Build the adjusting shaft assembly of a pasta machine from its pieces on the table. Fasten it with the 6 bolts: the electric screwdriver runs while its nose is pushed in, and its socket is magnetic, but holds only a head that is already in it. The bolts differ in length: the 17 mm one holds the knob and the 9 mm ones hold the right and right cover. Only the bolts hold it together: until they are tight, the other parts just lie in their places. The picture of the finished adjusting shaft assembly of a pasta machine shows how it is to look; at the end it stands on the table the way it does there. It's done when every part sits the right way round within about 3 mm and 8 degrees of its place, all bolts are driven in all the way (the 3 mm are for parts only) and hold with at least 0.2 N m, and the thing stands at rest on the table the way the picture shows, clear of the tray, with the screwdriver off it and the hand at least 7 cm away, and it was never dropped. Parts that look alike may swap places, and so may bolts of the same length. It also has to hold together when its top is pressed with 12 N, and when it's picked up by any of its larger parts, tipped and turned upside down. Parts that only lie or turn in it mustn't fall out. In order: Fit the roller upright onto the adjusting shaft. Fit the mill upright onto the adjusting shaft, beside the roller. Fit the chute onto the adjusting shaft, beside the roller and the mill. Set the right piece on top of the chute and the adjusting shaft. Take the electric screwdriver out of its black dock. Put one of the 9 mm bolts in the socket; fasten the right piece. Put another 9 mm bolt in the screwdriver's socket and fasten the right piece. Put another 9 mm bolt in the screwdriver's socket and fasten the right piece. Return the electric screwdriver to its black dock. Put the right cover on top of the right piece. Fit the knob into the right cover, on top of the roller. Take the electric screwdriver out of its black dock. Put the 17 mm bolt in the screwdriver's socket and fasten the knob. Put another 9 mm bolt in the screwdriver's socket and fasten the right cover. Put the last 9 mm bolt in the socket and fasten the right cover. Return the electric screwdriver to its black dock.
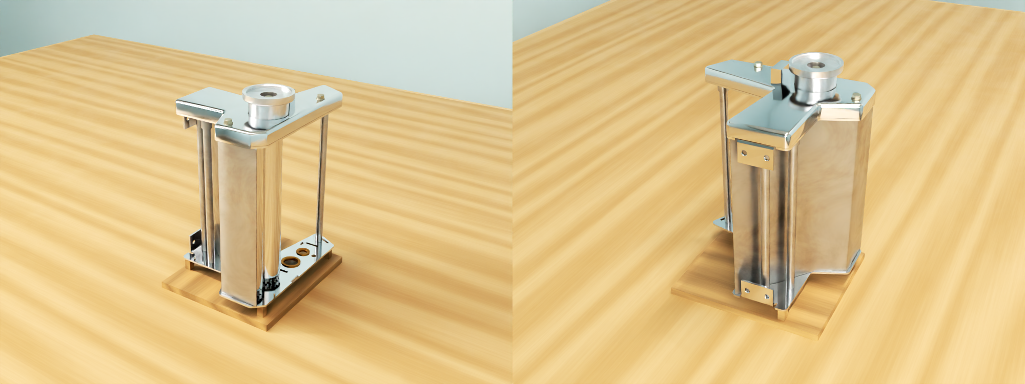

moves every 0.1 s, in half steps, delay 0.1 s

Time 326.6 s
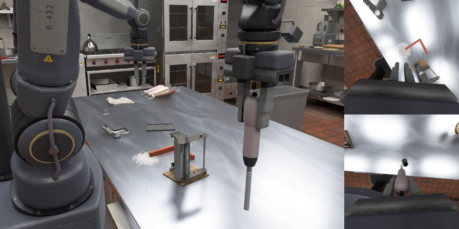C517 R535544380500600499554499416035e465465352 L469557534499600500600501494013e409466495

R486464535502536500500
R484462535502534500500
R484468533500526500500
R489480519500514500500
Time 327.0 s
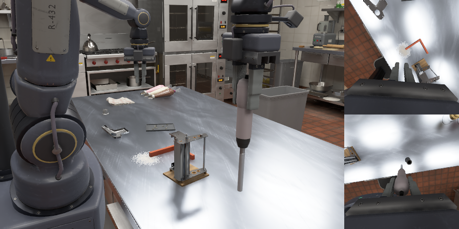C517 R533539387500600500535500406035e464465352 L469557534499600500600501494013e409466495

hold
R498498498500502500500
hold
hold
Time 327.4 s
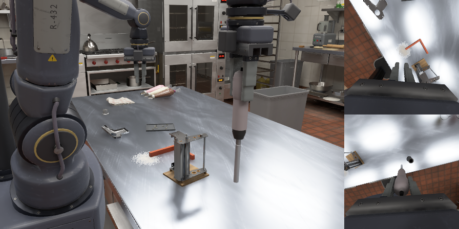C517 R532536389501600499528499404035e464465352 L469557534499600500600501494013e409466495

hold
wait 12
B500501500
B500507500
B500517500
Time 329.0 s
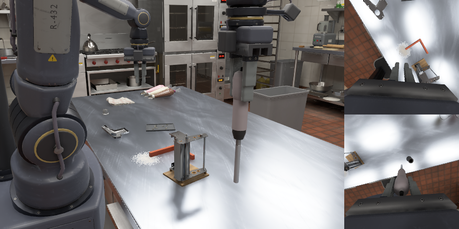C517 R532536389500600499528499404035e464465352 L469557534499600500600501494013e409466495

B500528500
R494494506 B500537500
B500546500
L498500500 B501554500
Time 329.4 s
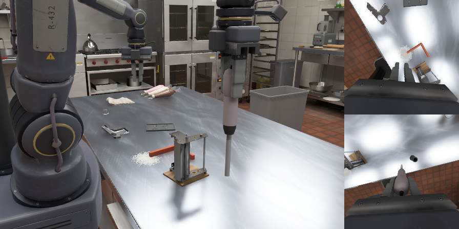C517 R528536398500600499528499404035e460465361 L465557543499600500600501494013e405466504

B501561500
B500565500
B500570500
B500571501
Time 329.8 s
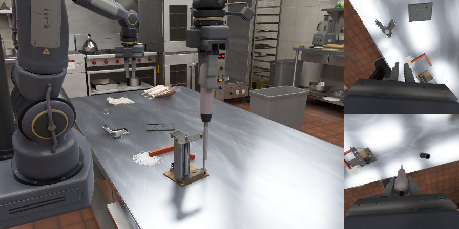C517 R517537420500600499528499404035e449465383 L454558565499600500600501494013e394467526

B501572501
B501571500
B501570500
B500567500
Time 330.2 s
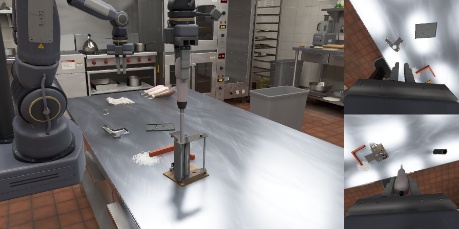C517 R504536447501600499528499404035e436465409 L441558591500600500600500494013e381466552

B500560500
B500554500
B500545500
B500537500
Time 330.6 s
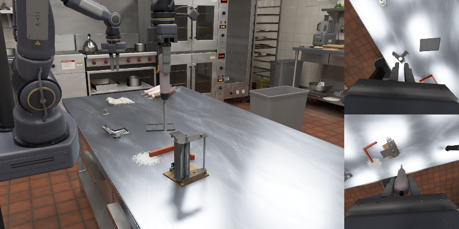C517 R493536470501600499528499404035e425465432 L429558614500600500600500494013e370466575

B500527500
B500517500
hold
hold
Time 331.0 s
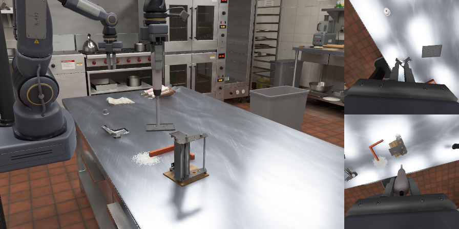C517 R487536481501600499528499404035e420465443 L424558625500600500600500494013e364466586

hold
hold
hold
hold
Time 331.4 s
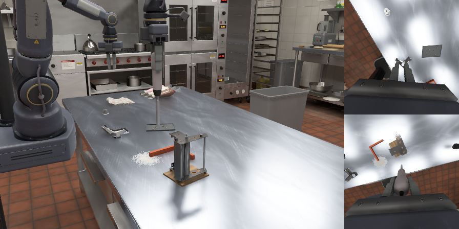C517 R488536480500600499528499404035e420465443 L424558625499600500600501494013e364466586

hold
hold
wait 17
L498500500500500500497
L516512499500502500500
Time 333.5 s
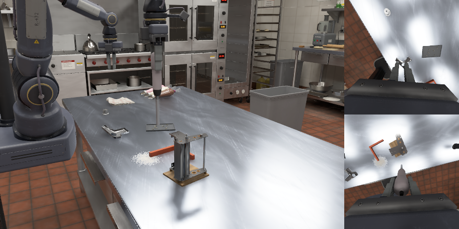C517 R488536480501600499528499404035e420465443 L424558625499600500600501494013e364466586

L540532499500506500507
L562550502500512500500
L574560503500516498500
L580566503500520498500
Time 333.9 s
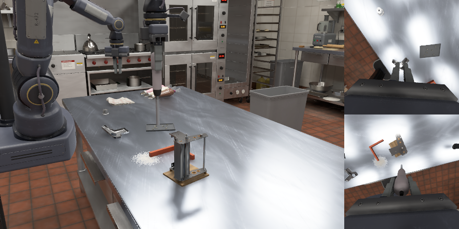C517 R488536480501600499528499404035e420465443 L434565625499600500599501488010e373469588

L584566500500522498500
L584566502500522500500
L584564502502522498500
L584566502502522498500
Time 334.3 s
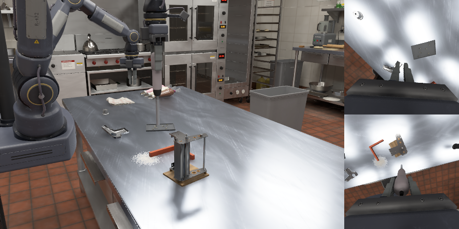C517 R488536480501600499528499404035e419465443 L451579626499600500596501474010e391478593

L584566502500524498500
L584566504500524498500
L582564502500522498500
L582566502500520498500
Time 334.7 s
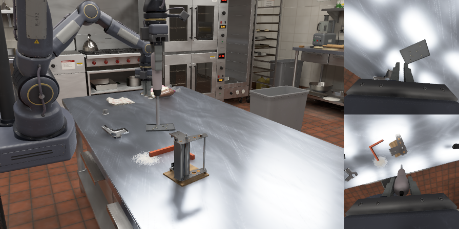C517 R488536480501600499528499404035e419465443 L469593626499600500591500458010e407492596

L582566504502520498500
L577560505502516498500
L568554503502514498500
L546536503500508498500
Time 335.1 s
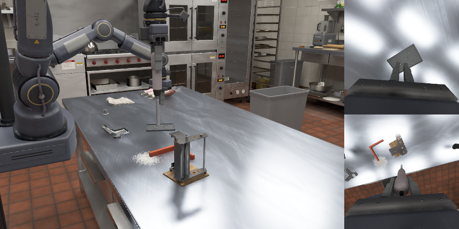C517 R488536480501600499528499404035e419465443 L486606627500600500585500447010e420511597

hold
L502498500
hold
hold
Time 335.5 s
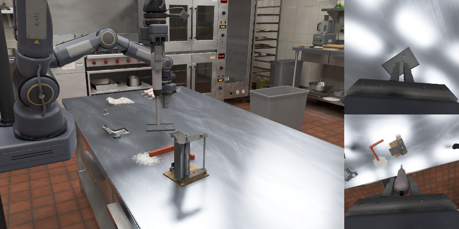C517 R487536480501600499528499404035e419465443 L490609627500600500583500445010e424520597

hold
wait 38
L498502498500504500500
L498508494500518500500
L497512488500532500500
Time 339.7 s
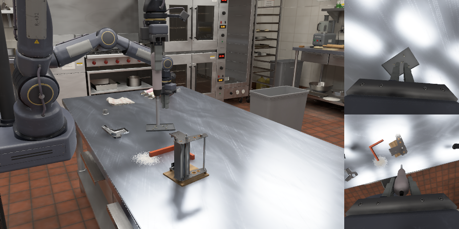C517 R488536480500600499528499404035e419465443 L490610627500600500583500444010e424520597

L497512486500538500500
L499510490500538500500
L499510492500538500500
L497510492500538500500
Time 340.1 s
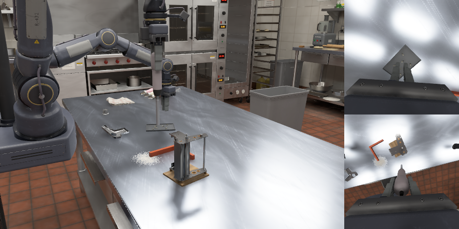C517 R488536480500600499528499404035e419465443 L490613625500600500564500423010e424521597

L497510490502538500500
L495510490500538500500
L497510490500538500500
L497510492500536500500
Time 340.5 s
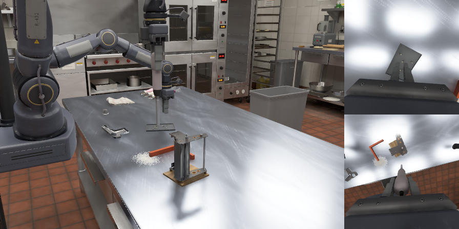C517 R488536480500600499528499404035e419465443 L490615623500600500544500410010e424522597

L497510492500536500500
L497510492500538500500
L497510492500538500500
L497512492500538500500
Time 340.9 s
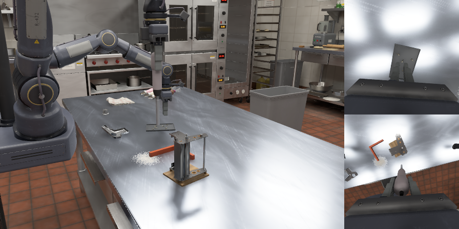C517 R488536480500600499528499404035e419465443 L490617621500600500519500402010e424523598

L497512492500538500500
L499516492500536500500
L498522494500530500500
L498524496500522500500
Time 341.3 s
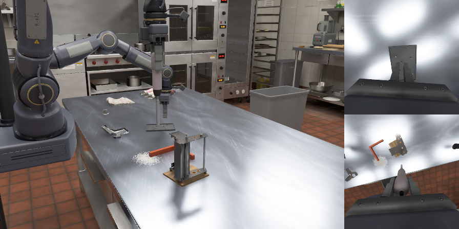C517 R488536480500600499528499404035e419465443 L490620620499600500491500400010e424524599

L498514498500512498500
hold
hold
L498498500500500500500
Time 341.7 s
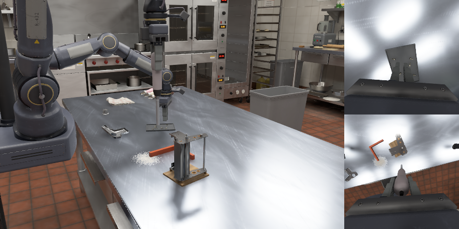C517 R488536480500600499528499404035e419465443 L490624619500600500481500402010e424526599

hold
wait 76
L488492501500504500500
L470480506500512500500
L457468511500522500500
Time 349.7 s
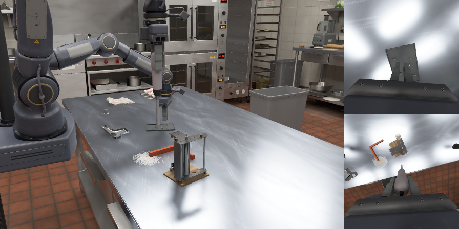C517 R488536480500600499528499404035e419465443 L489623619499600500480500402010e424526599

L449464511500528500500
L451466509500528500500
L455474509500522500500
L464486508500516500500
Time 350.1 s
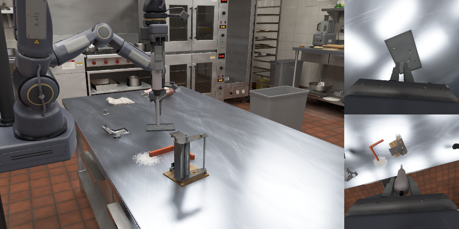C517 R487536480500600499528499404035e419465443 L479616622500600500461500408010e416513604

L474502504500510500500
L486512501
L492510501
L496502500
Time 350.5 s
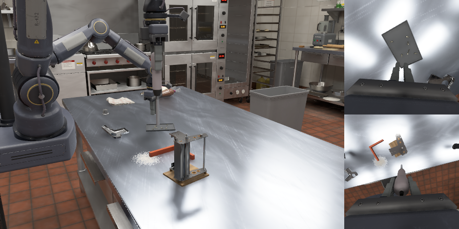C517 R488536480500600499528499404035e419465443 L475617623500600500456500410010e414512605

hold
hold
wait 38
L498512500
L498530500
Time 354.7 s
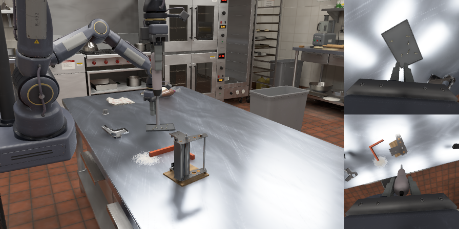C517 R488536480500600499528499404035e419465443 L475617623500600500456500410010e414512605

L498550500
L500558500
L498554500
L498542500
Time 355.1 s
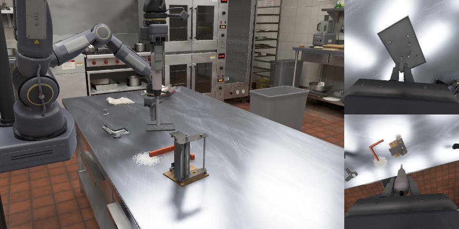C517 R488536480501600499528499404035e419465443 L475626623500600500456500410010e416518606

L498524500
hold
hold
hold
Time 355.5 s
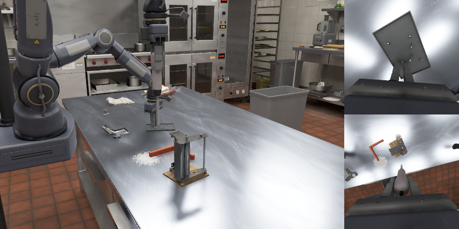C517 R488536480500600499528499404035e419465443 L475632623500600500456500410010e418522606

hold
L498500498498502500500
L498502498
L498502498498500498490
L498500498500500498500
hold
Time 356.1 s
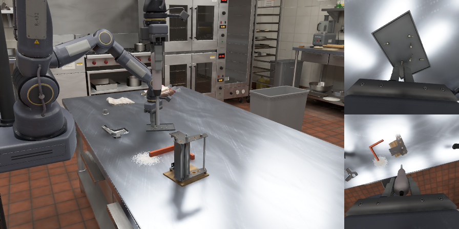C517 R488536480500600499528499404035e419465443 L475633623500600499456499410010e417522607

L498500498
hold
hold
hold
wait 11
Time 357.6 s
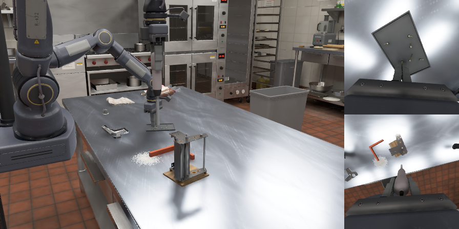C517 R488536480500600499528499404035e419465443 L475633623500600499455500410002e417522607

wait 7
L500484496498500500500
L501464490496502498500
L506456472492506497500
L509462449486510495500
L513468427480514493500
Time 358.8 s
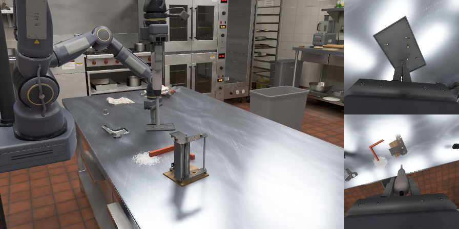C517 R488536480500600499528499404035e419465443 L475627620501600496454497411002e416519607

L516470411473516490500
L518474405469520486500
L516476405467520484500
L514478411467520484500
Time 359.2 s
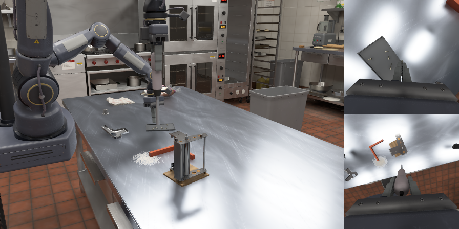C517 R488536480500600499528499404035e419465443 L479622604506598479444486419002e413516609

L514480413469520482500
L514482417469518482500
L513482419469518480500
L513480421469518480500
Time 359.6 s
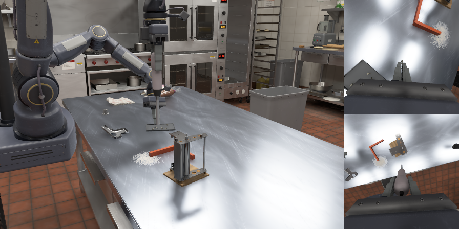C517 R488536480500600499528499404035e419465443 L482618586513589457431477432002e410519613

L513480423470518478500
R501500520500494500500 L513478423470516478500
R505506544500484500500 L513478423470514476500
R506510564500474500500 L515478425472514476500
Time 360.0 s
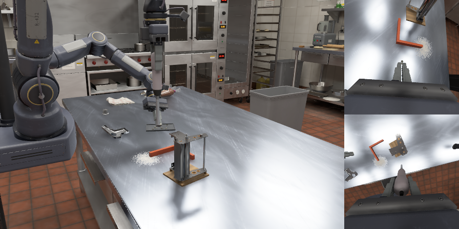C517 R488537481500600499529499404035e420465443 L485614569518575437419475447002e409527617

R507510574500468500500 L513478423472514474500
R507510572502466500500 L513478421472512474500
R505510570502466500500 L513478419470510474500
R506510566500466500500 L514476417472510474500
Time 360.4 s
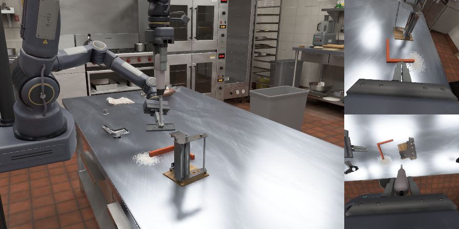C517 R490540497500600500551500414035e429466451 L488609551523555420410481461002e408542620

R507510568500466500500 L514474415472510472500
R507512570500466500500 L514472409472508472500
R507514570502468500500 L516472405474506472500
R504516562502472500500 L514474409478504475500
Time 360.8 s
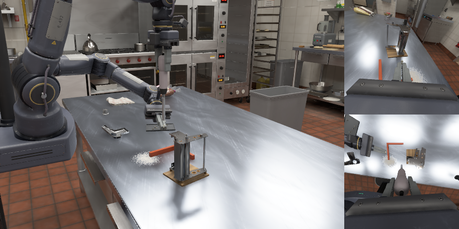C517 R492542509500600500568500427035e435468457 L491605536526536410405491469002e410553618

R503516550502480500500 L511480429483504481500
R502518532500488500500 L505488458
R501524514500494500500 L501494482496500496500
R500518502
